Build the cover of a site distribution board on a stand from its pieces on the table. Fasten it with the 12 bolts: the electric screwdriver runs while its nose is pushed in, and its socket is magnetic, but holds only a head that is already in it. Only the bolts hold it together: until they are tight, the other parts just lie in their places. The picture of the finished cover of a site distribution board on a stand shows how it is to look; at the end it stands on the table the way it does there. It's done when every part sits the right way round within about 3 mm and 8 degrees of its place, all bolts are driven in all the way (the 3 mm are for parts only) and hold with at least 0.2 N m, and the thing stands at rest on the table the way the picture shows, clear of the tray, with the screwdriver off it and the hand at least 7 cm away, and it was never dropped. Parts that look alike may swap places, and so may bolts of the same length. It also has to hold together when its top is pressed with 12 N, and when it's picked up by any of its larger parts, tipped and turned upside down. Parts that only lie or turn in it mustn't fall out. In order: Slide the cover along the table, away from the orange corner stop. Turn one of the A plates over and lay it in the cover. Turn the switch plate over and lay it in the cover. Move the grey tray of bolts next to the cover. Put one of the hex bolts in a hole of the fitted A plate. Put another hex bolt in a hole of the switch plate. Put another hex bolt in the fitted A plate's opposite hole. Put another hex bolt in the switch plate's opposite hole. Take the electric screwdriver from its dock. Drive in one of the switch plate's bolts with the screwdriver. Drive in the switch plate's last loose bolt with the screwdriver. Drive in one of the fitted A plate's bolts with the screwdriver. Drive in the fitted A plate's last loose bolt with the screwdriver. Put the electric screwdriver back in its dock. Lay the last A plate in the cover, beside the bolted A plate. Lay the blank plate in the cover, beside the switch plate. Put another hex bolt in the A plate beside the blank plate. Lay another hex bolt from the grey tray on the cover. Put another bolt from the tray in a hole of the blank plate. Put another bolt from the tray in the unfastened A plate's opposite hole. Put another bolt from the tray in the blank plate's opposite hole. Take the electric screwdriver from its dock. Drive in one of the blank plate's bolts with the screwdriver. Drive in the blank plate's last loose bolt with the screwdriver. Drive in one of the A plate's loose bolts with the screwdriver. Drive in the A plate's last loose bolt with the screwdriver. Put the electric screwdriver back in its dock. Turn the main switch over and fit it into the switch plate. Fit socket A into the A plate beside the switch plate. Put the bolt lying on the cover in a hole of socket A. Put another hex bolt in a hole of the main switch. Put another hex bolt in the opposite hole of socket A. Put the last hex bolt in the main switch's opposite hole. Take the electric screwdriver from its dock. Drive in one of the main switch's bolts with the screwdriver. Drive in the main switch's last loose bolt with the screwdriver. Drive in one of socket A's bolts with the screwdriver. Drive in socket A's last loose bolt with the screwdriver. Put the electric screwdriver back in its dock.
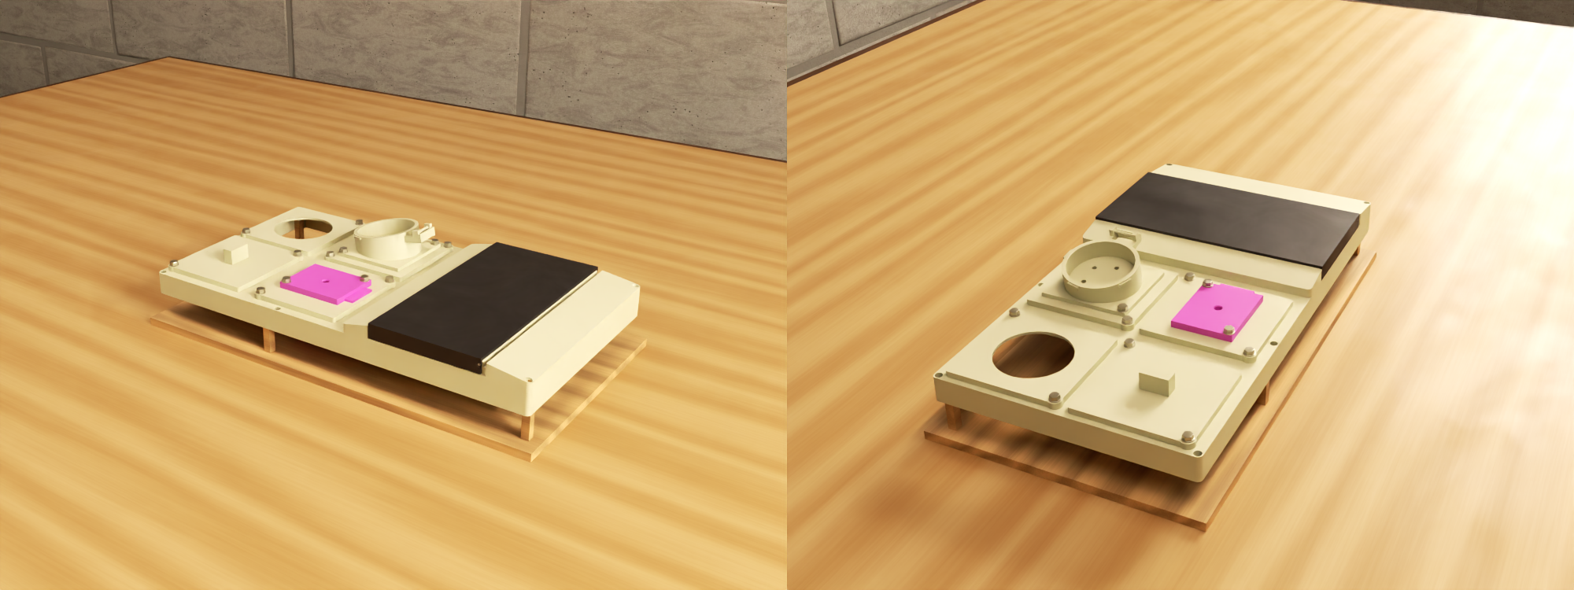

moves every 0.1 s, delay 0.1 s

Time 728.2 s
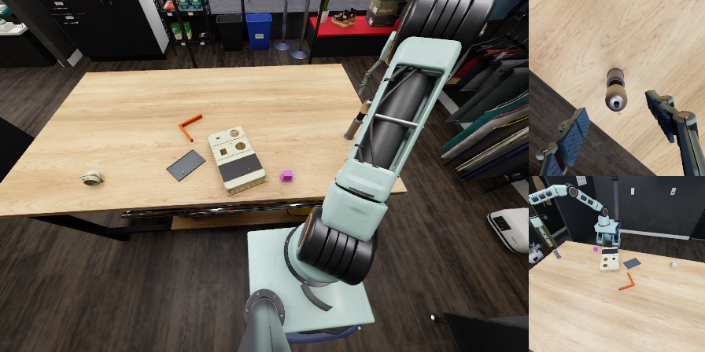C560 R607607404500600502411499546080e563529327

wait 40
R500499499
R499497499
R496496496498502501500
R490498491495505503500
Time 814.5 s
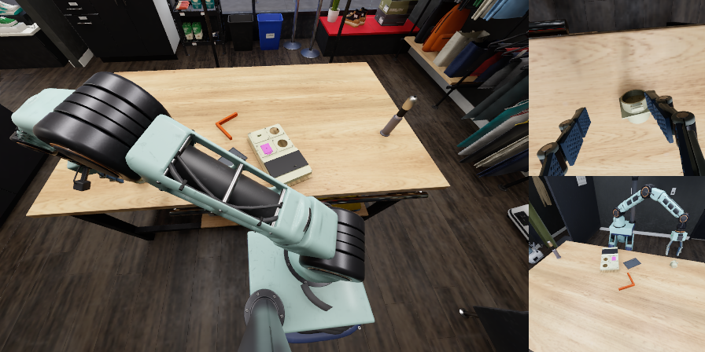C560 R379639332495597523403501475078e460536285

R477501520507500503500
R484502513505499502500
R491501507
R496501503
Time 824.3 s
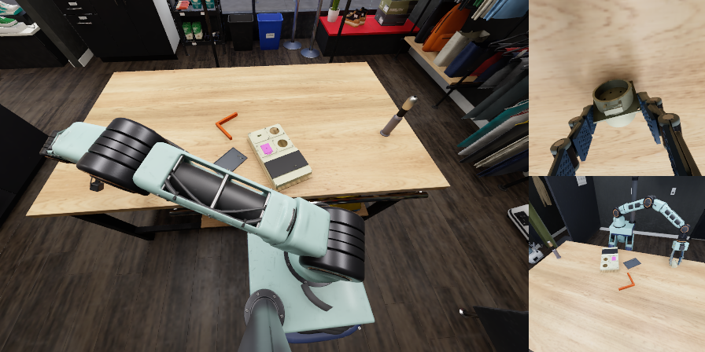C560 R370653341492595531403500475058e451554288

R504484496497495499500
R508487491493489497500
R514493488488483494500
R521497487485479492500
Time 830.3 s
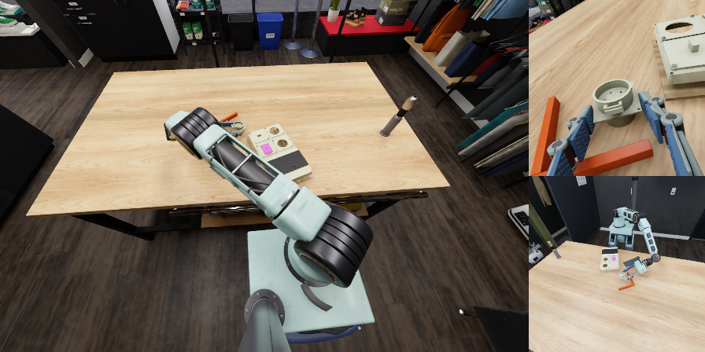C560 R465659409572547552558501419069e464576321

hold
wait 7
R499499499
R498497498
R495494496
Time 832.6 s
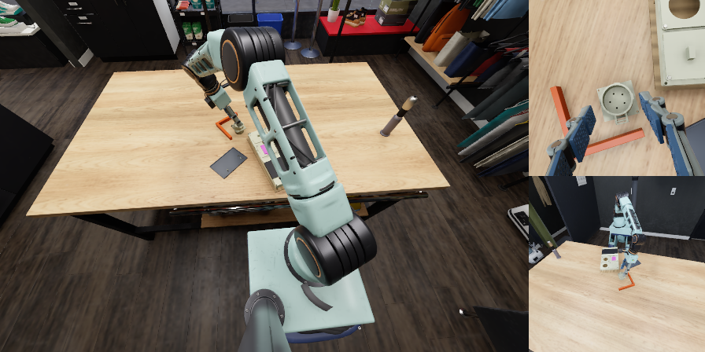C560 R466643410523596516558500418065e498541334

R506498505489500515500
R503504503494500509500
R502506501497500504500
R501504500
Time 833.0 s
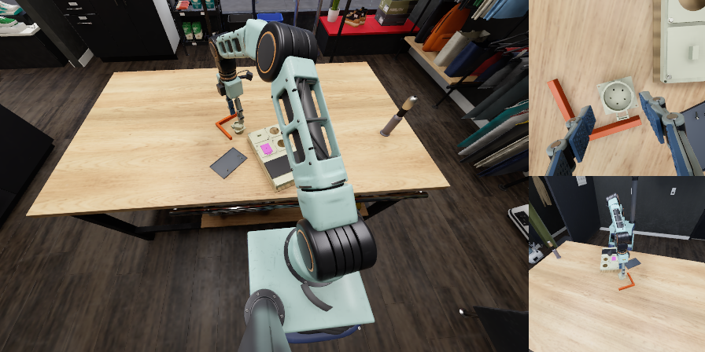C560 R468642412500600500558500419064e511544341

R501502500
hold
hold
hold
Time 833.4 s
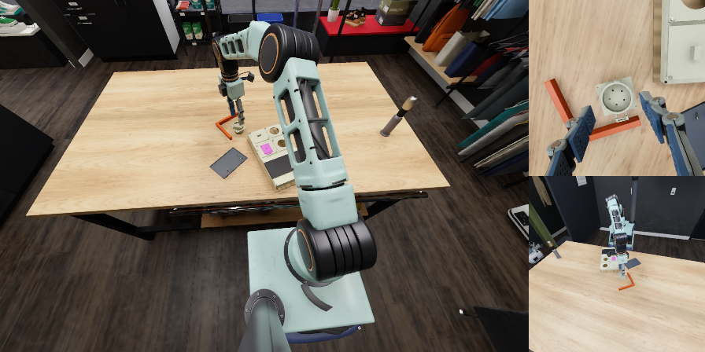C560 R469643412499600499558500419064e512545341

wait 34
R500503500
R500506500
R500511500500501500500
R500514500500501500503
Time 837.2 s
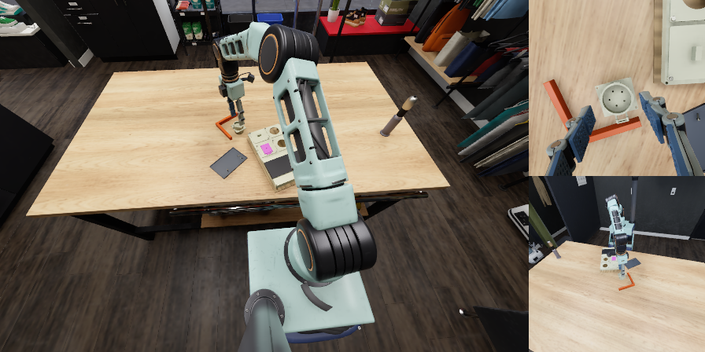C560 R469644412499600499558500419064e512545342

R500514500500500500503
R500512500500500500492
R499510499
R499509500
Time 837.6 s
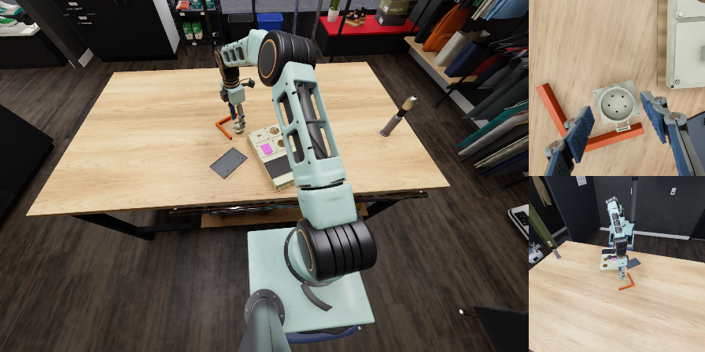C560 R469650412500600499558500418067e512548343

R500507500
R500505500
R500502500
R500501500
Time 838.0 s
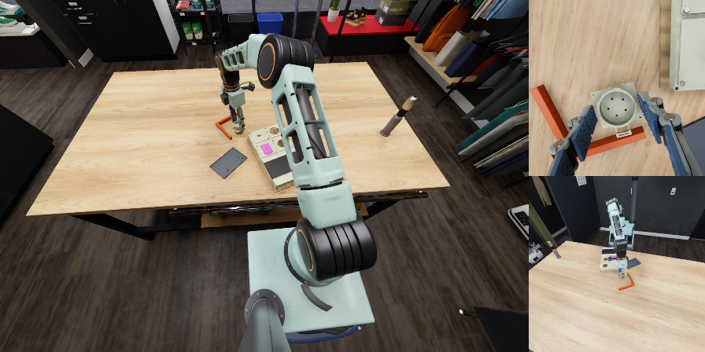C560 R469653412500600499557500418060e511549343

hold
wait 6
R500500500500500500482
hold
hold
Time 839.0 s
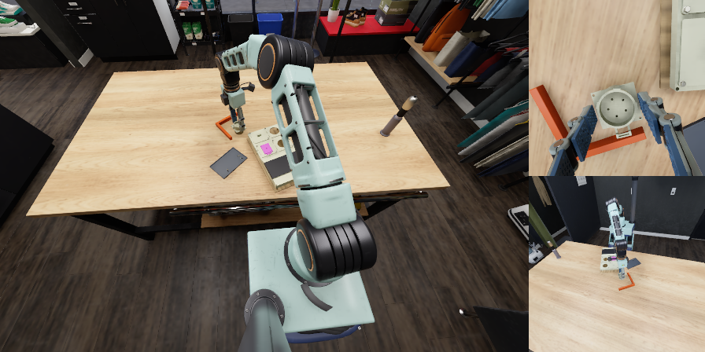C560 R469653412500600499557500418058e511549343

hold
hold
hold
hold
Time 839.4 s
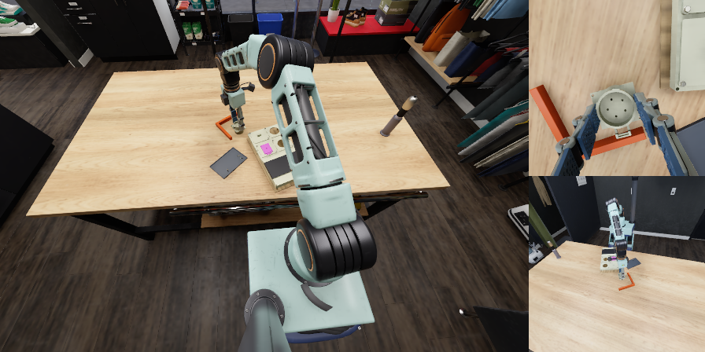C560 R469653412499600499557500418050e511549343

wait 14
R500497500
R500494500
R500488500500501500500
R501483500500503500500
R505481499500510500500
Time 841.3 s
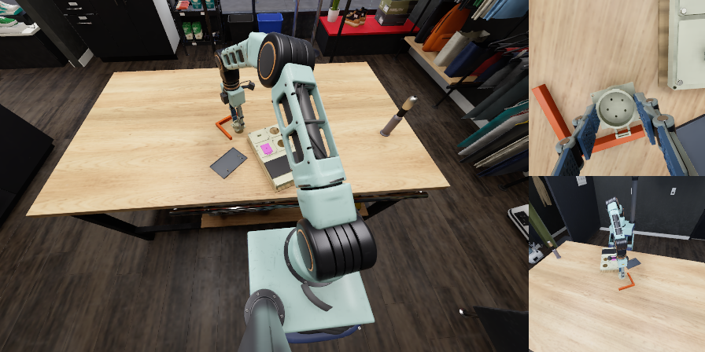C560 R469651412500600499557500418050e511548343

R510482498500518500500
R514483497500525500500
R516485496500529500500
R516487496499531500500
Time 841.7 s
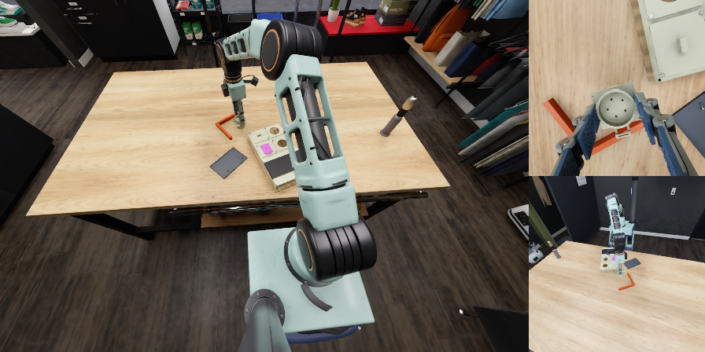C560 R472643411499600500535500406050e513542340

R516488497499532500500
R516490496500532500500
R516491495500532500500
R515493495500532500500
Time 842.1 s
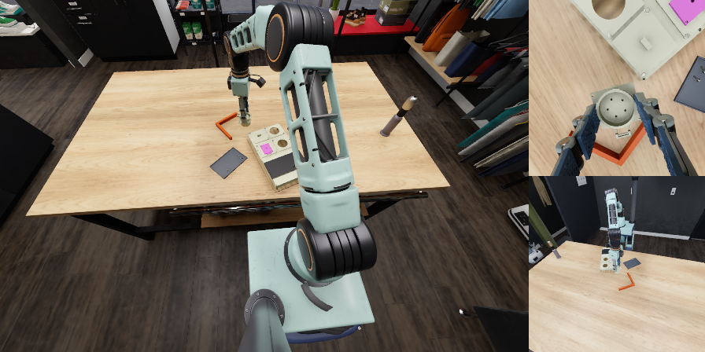C560 R479638410499600500487500401050e515535336

R515494496499532499500
R515494496499532499500
R514496495500532500500
R514498495500531500500
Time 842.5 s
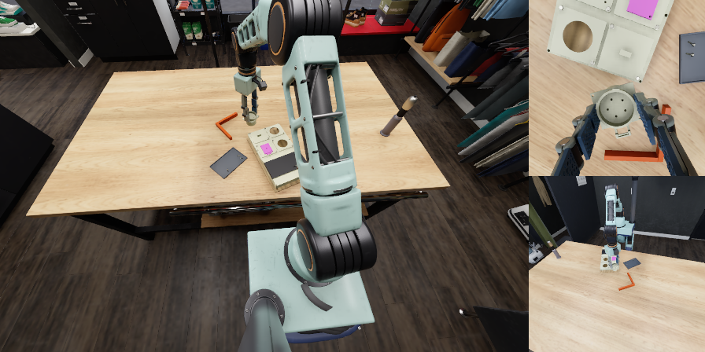C560 R486635408500600500441500419050e516530333

R514499495500532500500
R514500495500532500500
R514499495500532500500
R514500495500532499500
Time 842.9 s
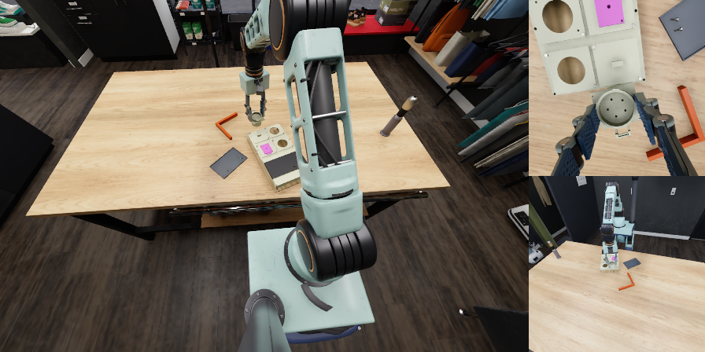C560 R492634406499600501410500456050e516526330

R514500495500532499500
R513500494500531500500
R514500494500532500500
R514499494500532500500
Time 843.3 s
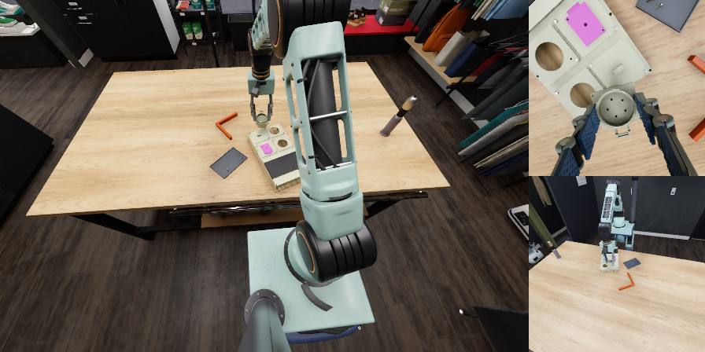C560 R498635404500600501400500503050e515524327

R514499494500532500500
R514500494500532500500
R513500494500531500500
R513500493499532500500
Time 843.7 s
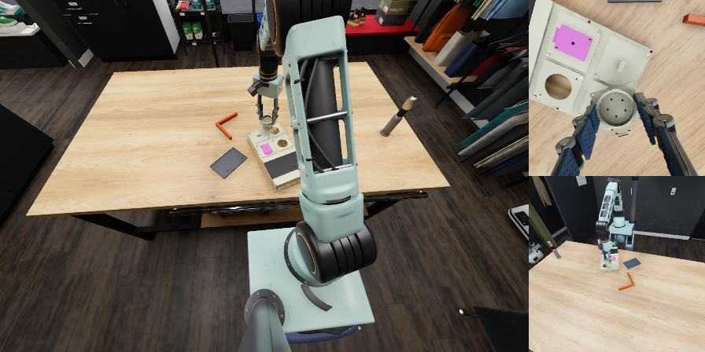C560 R505634402501600501414500550050e514521324

R513500493500532500500
R512500494500531500500
R512499493500532499500
R513499493500532499500
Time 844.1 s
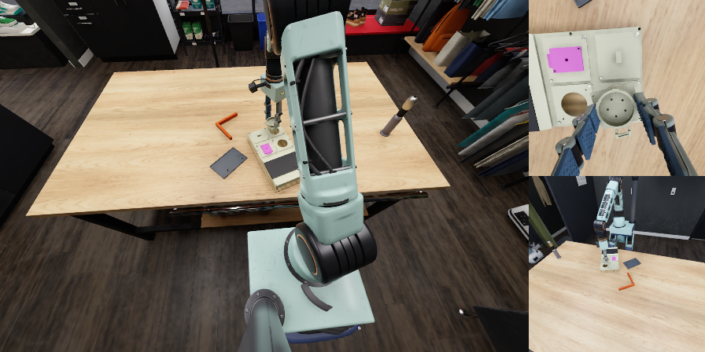C560 R510635399501600500442500582050e513520322

R513500493500532500500
R513501493500532500500
R512503492499532500500
R511503492500531500500
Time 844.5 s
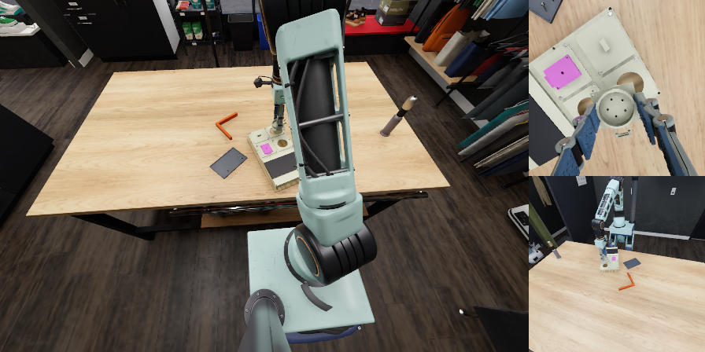C560 R517635395501600500494500600050e511518320

R511505491500531500500
R509504491499531500500
R508504490498532501500
R504502489498532502500
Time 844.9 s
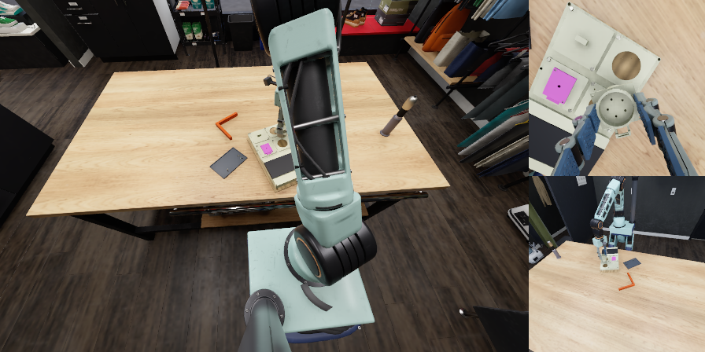C560 R521636391500600499541501591050e509518319

R500500488497532503500
R497499488496531504500
R497500487496528505500
R499502490497522504500
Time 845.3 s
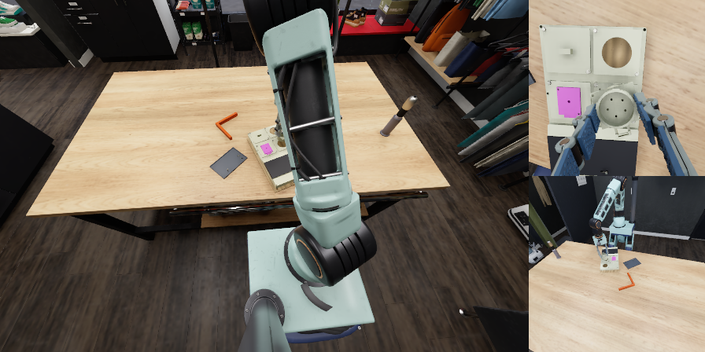C560 R522637386495600495579507561050e508518318

R499505493498514502500
R499507497499507501500
R500505499
R501503499500501500500
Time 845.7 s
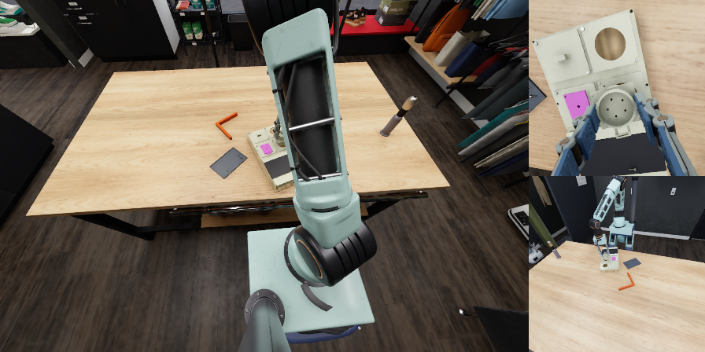C560 R521638383490599494590512541050e508518318

hold
hold
hold
hold
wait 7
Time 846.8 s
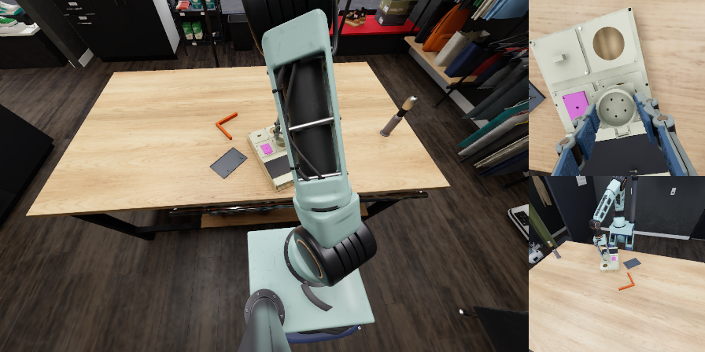C560 R521640383489599494591512540050e508518318

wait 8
R502501501
R503502501
R504503501499501499500
R503503501
R501503500
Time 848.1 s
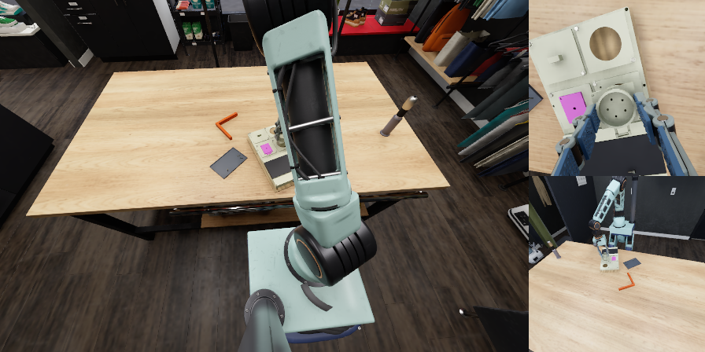C560 R522641383490599494591512539050e508519319

R500503500
R500503500
R500502500
R500500500
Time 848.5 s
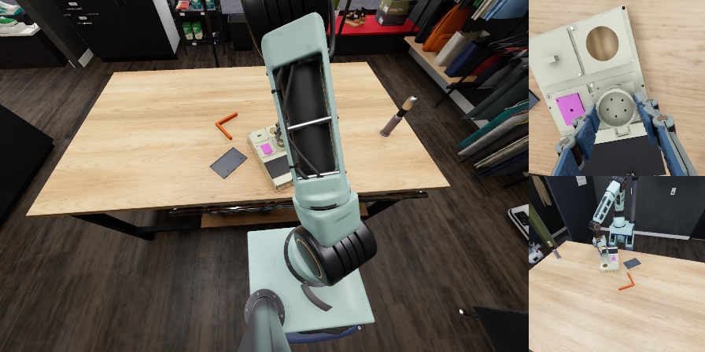C560 R523642383490599494591512539050e508519320

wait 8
R500501500
R501501500
hold
R502500500
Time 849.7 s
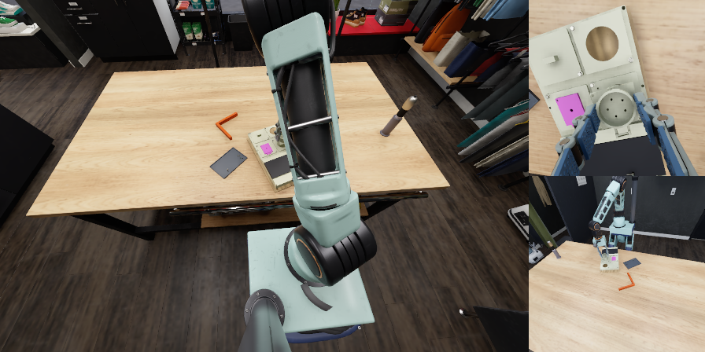C560 R523642383490599494591512539050e508519320

hold
R502500501
R501500501500499500500
hold
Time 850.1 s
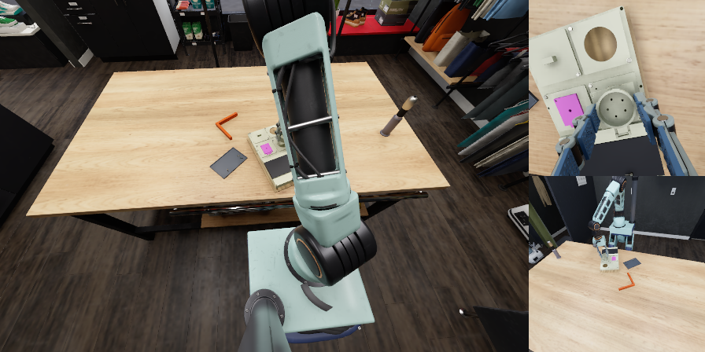C560 R523642383490599494591512539050e508520320

R501500500
R500500500501500498500
R500501500501500497500
R499501499502500496500
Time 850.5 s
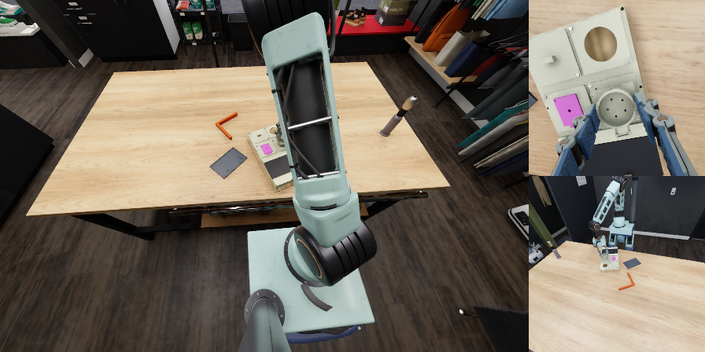C560 R523642383491599494591510540050e508519320

R499501499502500496500
R499500499501500496500
R500500500501500497500
R499500500501500497500
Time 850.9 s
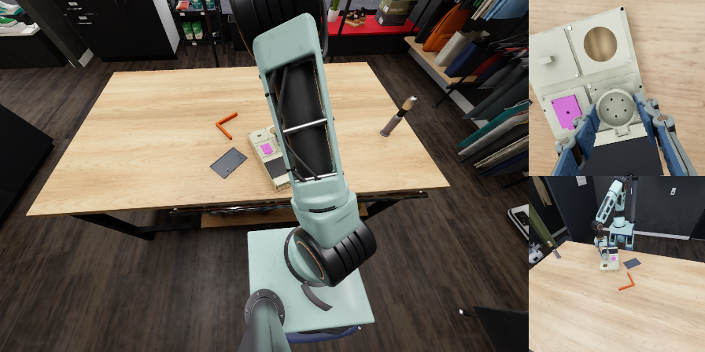C560 R523642383497600497592504540050e505519318

R500500500501500497500
R500500500501500497500
hold
R500501499501500499500
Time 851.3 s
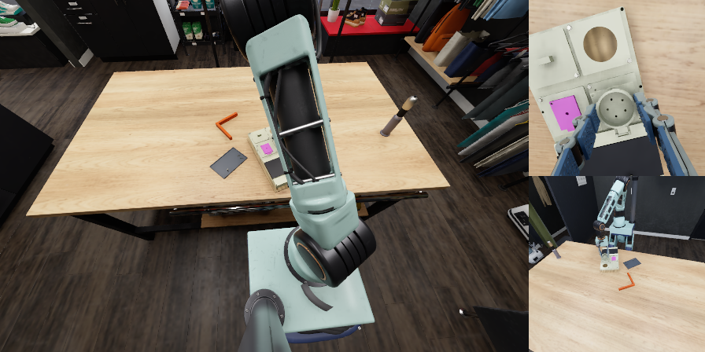C560 R522643383500600498592500540050e502519316

hold
hold
R500500500
hold
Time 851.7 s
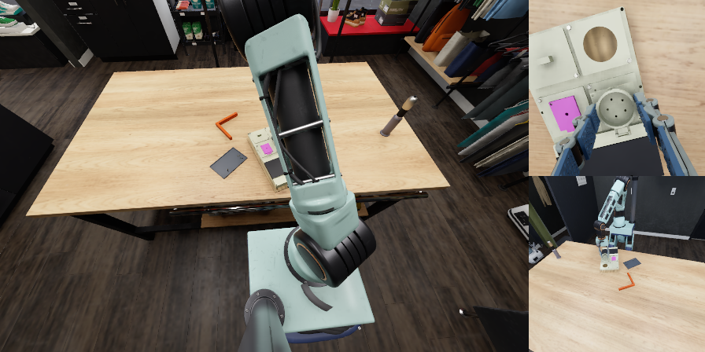C560 R522643383501600499592500540050e502519316

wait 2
R500501500
R500504500
R500505500
R500506500
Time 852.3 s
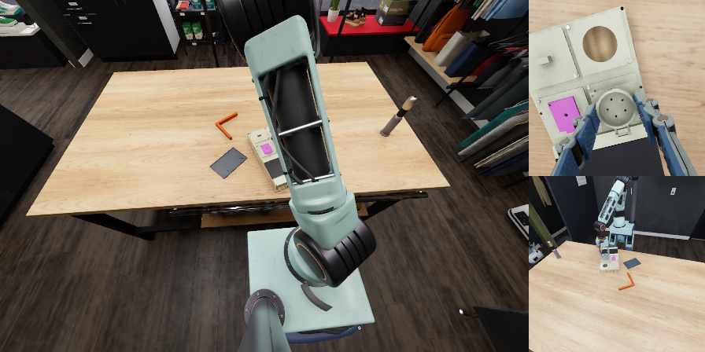C560 R522644383501600499592500540050e502519316

R500506499
R500506499
R500505500
R500505500
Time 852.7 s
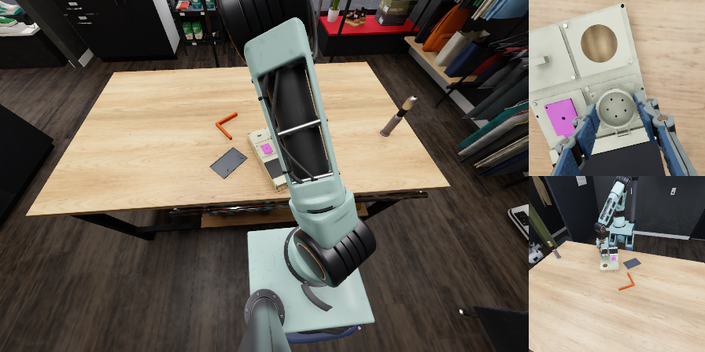C560 R522647383501600499592499540050e501520317

R500504500
R500503500
R500502500
R500502499
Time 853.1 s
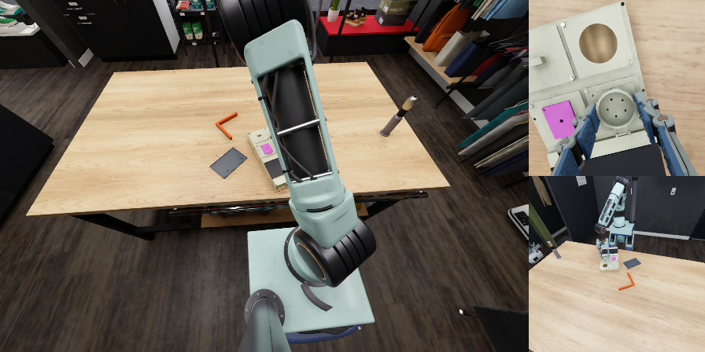C560 R522648383501600499592500540050e501521318

R500502499
R500503499
hold
R500500500
hold
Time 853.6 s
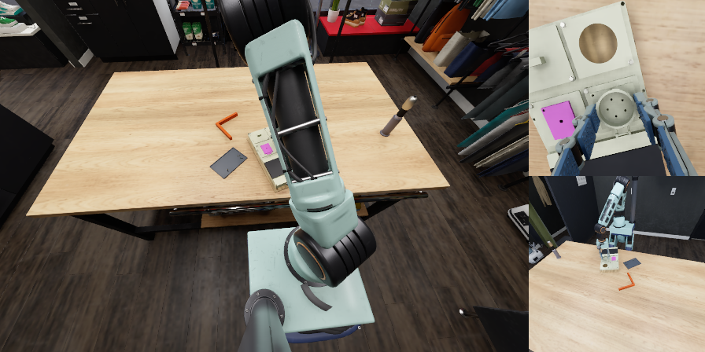C560 R522649383500600499592500540050e502521319

hold
hold
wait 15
R500500499500500500514
R500500499500500500508
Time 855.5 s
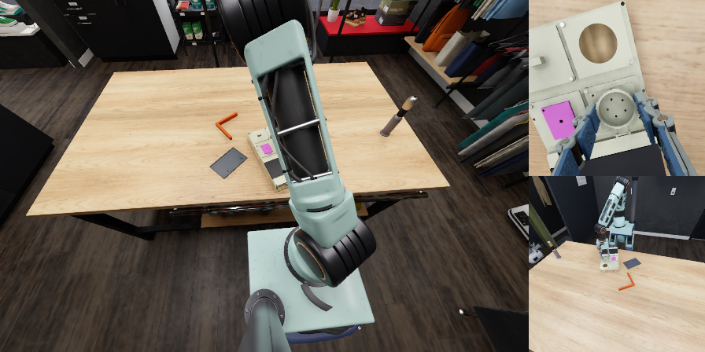C560 R522648383501600499592500540050e501521319

hold
hold
R500499500
R500492500
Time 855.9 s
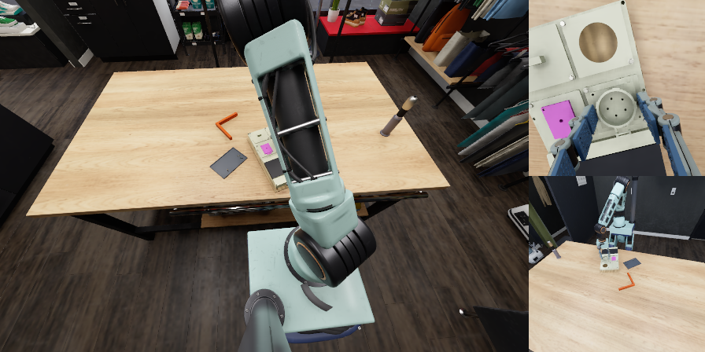C560 R522648382501600499592500540058e501521318

R500485500
R500482501
R501485501
R500491500
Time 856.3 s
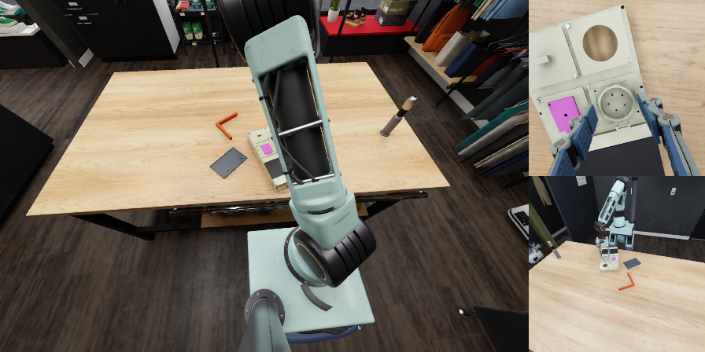C560 R522643382501600499592500540058e502519316

hold
hold
hold
hold
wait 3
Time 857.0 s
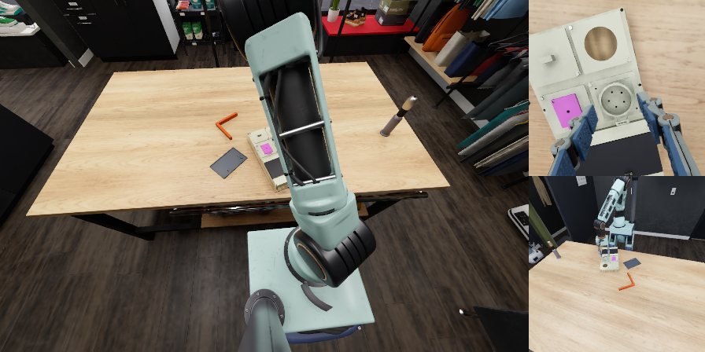C560 R522641382501600499592500540058e502518315

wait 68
R500499500
R500497500500499500500
R501495497500495500497
R502494492500489500500
R503495487500482500495
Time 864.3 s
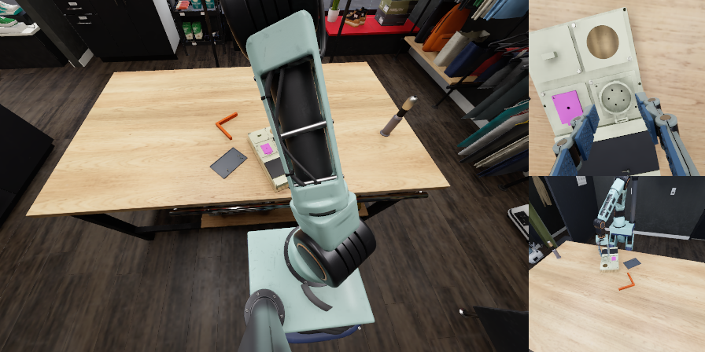C560 R522640381501600499589500545055e503517314

R505497482500474500500
R506499480500470500496
R507500478499468500500
R507501478499468500497
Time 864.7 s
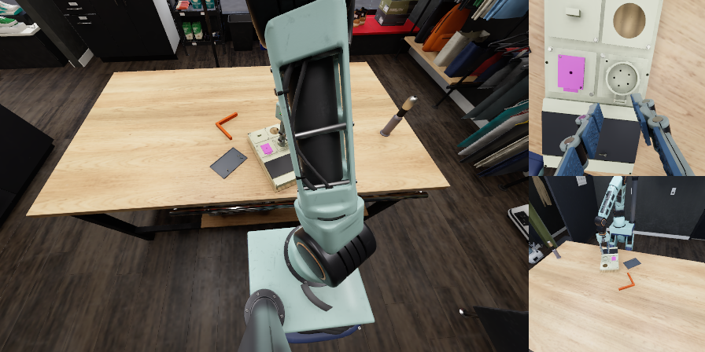C560 R524638375501600500569499572042e508511309

R507502479500469500500
R507502478500469500496
R507502477499467500500
R507501478499468500500
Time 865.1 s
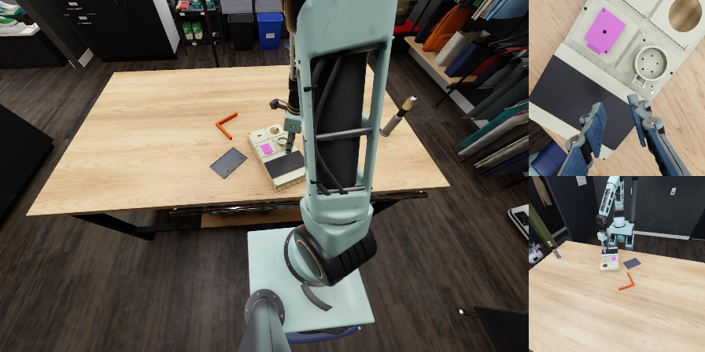C560 R528639364501600500521500598035e515507303

R507501479499468500500
R507501479499469500500
R507502480500470500500
R506505482500474500500
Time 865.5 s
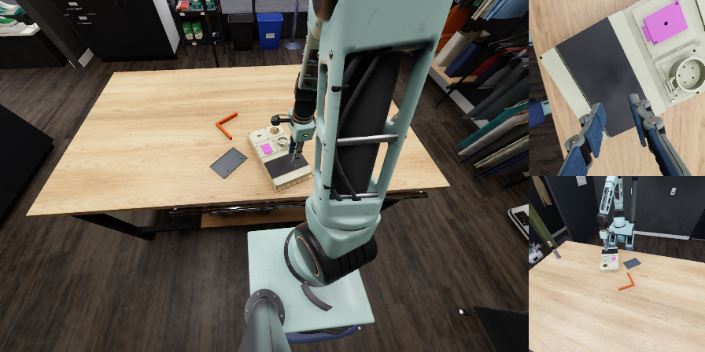C560 R531640355501600500473500596035e521503298

R504509487500482500503
R503510492499489500500
R502509496499496500496
R500506500
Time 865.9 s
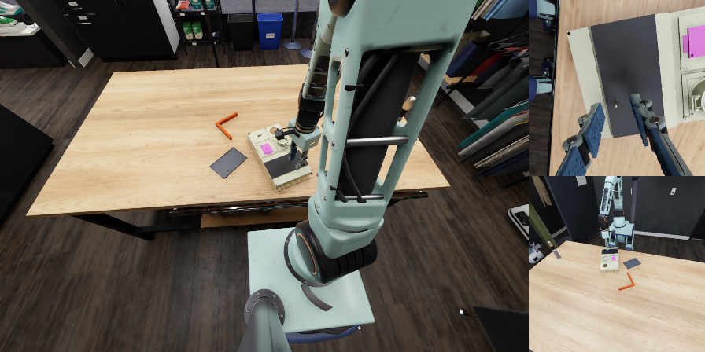C560 R532643350501600500451500587038e524502297

R500502501500500500500
hold
hold
hold
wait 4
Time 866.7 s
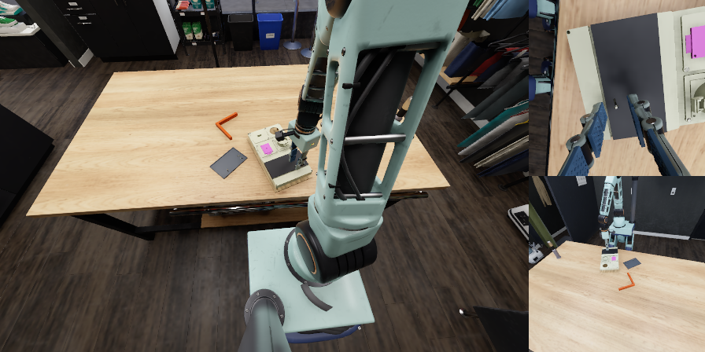C560 R532644350501600500451500587032e524503298

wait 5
R500501499500500500489
R500502499500499500500
R500503499500498500479
R500504499
R500504499500499500500
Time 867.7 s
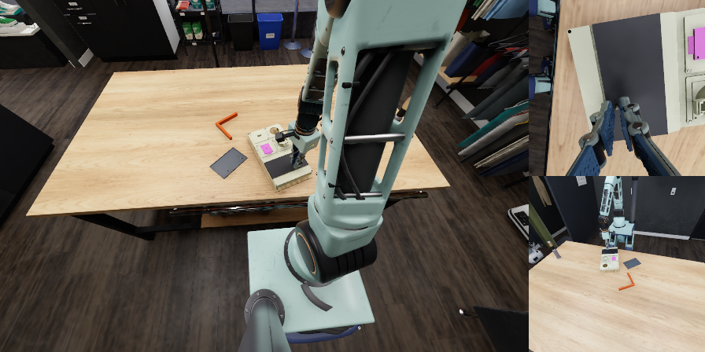C560 R532645350501600500449500586011e524503299

R500504499
R500504500
R500503500
R500503500
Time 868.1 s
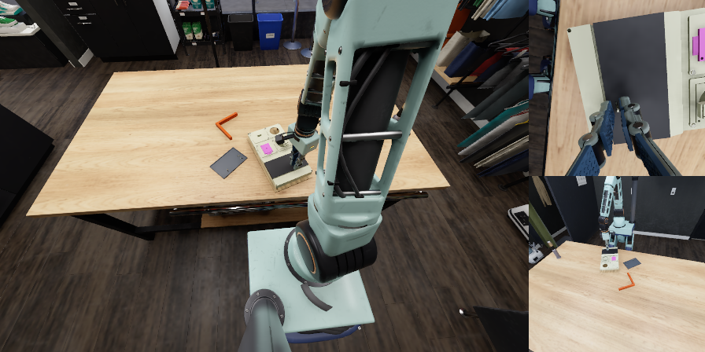C560 R533647350501600500449500586011e524504300

R500503500
R500503500
R500503500
R500500500
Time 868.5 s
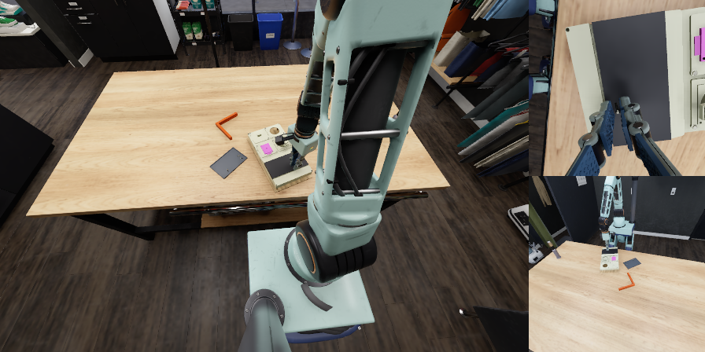C560 R533648350501600500449500586011e524504302

hold
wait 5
R500500500500500500496
hold
R500500500500499500497
